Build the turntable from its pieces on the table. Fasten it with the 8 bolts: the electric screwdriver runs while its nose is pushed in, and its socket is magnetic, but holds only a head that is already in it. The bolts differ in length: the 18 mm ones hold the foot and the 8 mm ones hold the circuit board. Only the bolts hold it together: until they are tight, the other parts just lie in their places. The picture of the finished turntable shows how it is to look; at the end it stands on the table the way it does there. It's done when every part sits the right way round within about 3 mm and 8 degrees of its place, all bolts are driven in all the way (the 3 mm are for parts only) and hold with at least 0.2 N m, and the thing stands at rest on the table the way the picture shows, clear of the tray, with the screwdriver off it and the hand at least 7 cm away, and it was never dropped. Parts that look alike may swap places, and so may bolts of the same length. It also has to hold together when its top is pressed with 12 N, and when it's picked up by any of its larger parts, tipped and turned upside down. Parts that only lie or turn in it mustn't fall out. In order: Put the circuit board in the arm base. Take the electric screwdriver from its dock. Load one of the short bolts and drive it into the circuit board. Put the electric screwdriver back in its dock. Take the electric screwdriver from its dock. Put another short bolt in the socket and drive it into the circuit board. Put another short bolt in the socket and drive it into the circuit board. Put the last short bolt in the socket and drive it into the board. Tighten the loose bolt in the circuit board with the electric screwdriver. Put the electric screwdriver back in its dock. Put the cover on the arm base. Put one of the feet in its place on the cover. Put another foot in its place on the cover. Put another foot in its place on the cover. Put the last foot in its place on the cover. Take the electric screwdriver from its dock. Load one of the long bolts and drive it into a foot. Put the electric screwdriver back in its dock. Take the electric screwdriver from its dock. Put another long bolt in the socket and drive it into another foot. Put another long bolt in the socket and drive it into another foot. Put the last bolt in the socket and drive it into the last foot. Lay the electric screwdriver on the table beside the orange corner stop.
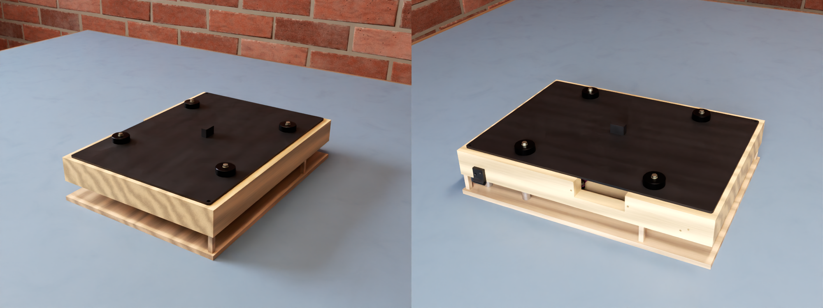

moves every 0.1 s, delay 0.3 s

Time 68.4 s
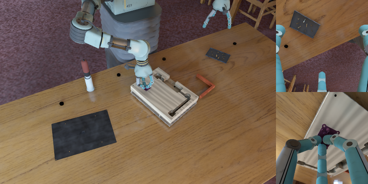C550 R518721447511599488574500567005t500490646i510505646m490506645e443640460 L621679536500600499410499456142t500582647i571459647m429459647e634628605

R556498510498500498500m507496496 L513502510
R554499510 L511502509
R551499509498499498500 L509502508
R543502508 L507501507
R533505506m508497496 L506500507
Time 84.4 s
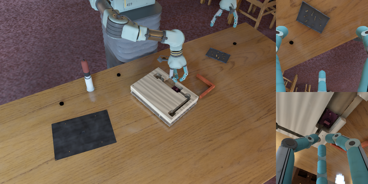C550 R559712453516597481576500566018t500483647i515508647m485508647e480638466 L633683544500600499410499456136t500576647i566462647m434462647e633631614

R431482508503500503500t500490500i509505500m491505500 L503514496499508500500t500495500i490506500m510506500
R429484507503500503500 L504516496500509500500t500494500i490506500m510506500
R429485508503500503500 L505517495500510500500t500493500i490506500m510506500
R429487508504500503500 L506519495500510499500t500492500i490506499m510506499
R430487509504500503500 L506519495500510499500t500491500i490506495m510506495
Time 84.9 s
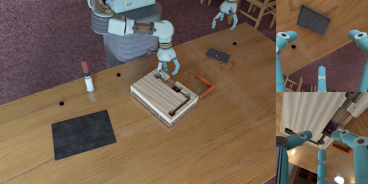C550 R542701455514598484576500565047t500468647i527516647m473516647e463630462 L635688543499600499407499464103t500563647i550471647m450471647e634632614

R430487508504500503500 L505519496500510499500t500491500i490506491m510506491
R430486508503500503500e439489511 L505518496500510500500t500491500i489507487m511507487
R429487509503500503500 L505518496499510500500t500489495i490506490m510506490
R430486509503500503500 L505517496499509500500t500488491i491505494m509505494
R430486509504500503500 L504515497499509500500t500488488i491505498m509505498
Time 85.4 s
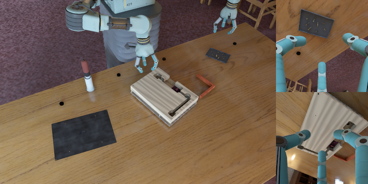C550 R514696458511599488576500566052t500466647i529517647m471517647e437625462 L637696541500600500403500478071t500551647i535480642m465480642e634634611

R430485508504500504500 L504513497500508500500t500488490i489506500m511506500
R430485507 L504512497500507500500t500490494i489506500m511506500
R430485508503500503500 L503512497500507500500t500493497i491505500m509505500
R431485508503500503500 L503511497500506499500t500495499i495503499m505503499
R432485508504500503500 L503510498500506499500t500496500i497502500m503502500
